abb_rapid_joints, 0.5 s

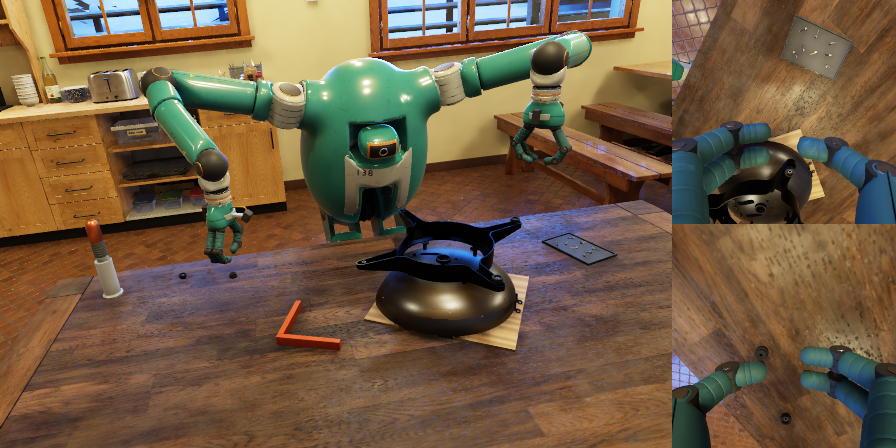R joints 84 112 -92 124 91 -59 61, 330 -443 78, 0 0 -100, 87 -50 0, 28, tips 0 -23 129, 12 22 131, -12 22 131. L joints 105 88 -73 113 -75 91 79, 440 299 244, -1 0 -100, 87 50 0, 22, tips 0 20 129, 12 -19 131, -12 -19 131. Torso joints 435. Base. Camera 1409 -360 614, -90 16 -41, 20 98 -8
T_ROB_R: MoveAbsJ [84.4,112.1,-91.7,124.4,91.5,-58.7,60.8], vmax, fine, tool0;
T_ROB_R: g_MoveTo 27.7;
T_ROB_R: Set_thumb [0.0,-23.0,129.3];
T_ROB_R: Set_index [11.5,22.0,131.0];
T_ROB_R: Set_middle [-11.5,21.6,131.0];
T_ROB_L: MoveAbsJ [105.1,88.2,-72.9,112.6,-74.6,91.4,78.9], vmax, fine, tool0;
T_ROB_L: g_MoveTo 21.9;
T_ROB_L: Set_thumb [0.0,19.9,129.1];
T_ROB_L: Set_index [11.5,-18.9,130.7];
T_ROB_L: Set_middle [-11.5,-19.4,130.7];
Set_torso [434.6];
Set_base [0.0,0.0,0.0];

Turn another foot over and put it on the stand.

T_ROB_R: MoveAbsJ [84.4,112.5,-91.7,124.8,91.4,-58.5,60.8], vmax, fine, tool0;
T_ROB_R: g_MoveTo 27.9;
T_ROB_R: Set_thumb [0.0,-22.8,129.4];
T_ROB_R: Set_index [11.5,21.2,130.9];
T_ROB_R: Set_middle [-11.5,21.7,130.9];
T_ROB_L: MoveAbsJ [105.1,88.6,-72.7,113.2,-74.5,91.3,79.1], vmax, fine, tool0;
T_ROB_L: Set_thumb [0.0,19.8,129.1];
T_ROB_L: Set_index [11.5,-18.8,130.7];
T_ROB_L: Set_middle [-11.5,-19.2,130.6];
Set_base [-25.6,4.8,-2.9];
